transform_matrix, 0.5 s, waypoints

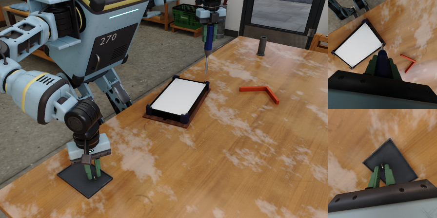R 478 -497 22, 0 0 -100, -47 -88 0, 15. L 471 182 246, 1 -1 -100, 61 80 0, 30. Base. Camera 1008 -854 645, -50 67 -55, 80 60 0
right matrix: 0.880 -0.474 -0.005 0.478 -0.474 -0.880 0.001 -0.497 -0.005 0.001 -1.000 0.022; gripper: 0.015
left matrix: -0.795 0.607 0.009 0.471 0.607 0.795 -0.006 0.182 -0.011 0.001 -1.000 0.246; gripper: 0.030
base: 0.000 0.000 0.000

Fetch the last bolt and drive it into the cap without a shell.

right matrix: 0.880 -0.475 -0.004 0.478 -0.475 -0.880 0.000 -0.497 -0.003 0.001 -1.000 0.014
left matrix: -0.795 0.607 0.009 0.470 0.607 0.795 -0.006 0.182 -0.011 0.001 -1.000 0.246; gripper: 0.000
base: 0.000 -0.001 0.000
